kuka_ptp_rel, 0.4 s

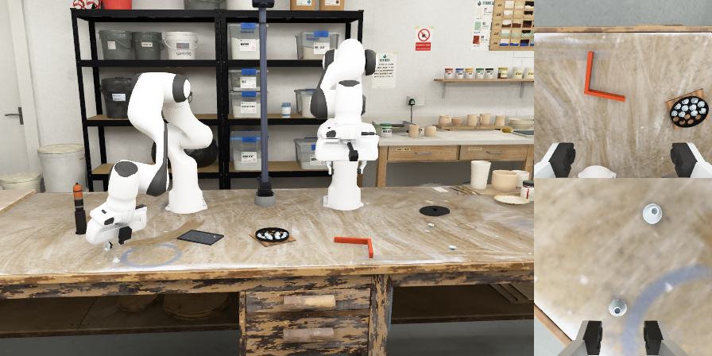R joints -9 34 -4 112 -20 47 -45, 612 -526 64, -23 -25 -94, -74 67 0, 34. L joints 9 4 5 119 0 57 14, 605 231 295, 0 0 -100, 0 -100 0, 80. Camera 2013 -113 618, -97 6 -24, 6 100 0

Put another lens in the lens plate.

R: PTP_REL {A1 -0.36, A2 3.47, A3 -0.25, A4 -1.39, A5 -0.55, A6 -2.47, A7 0.01}
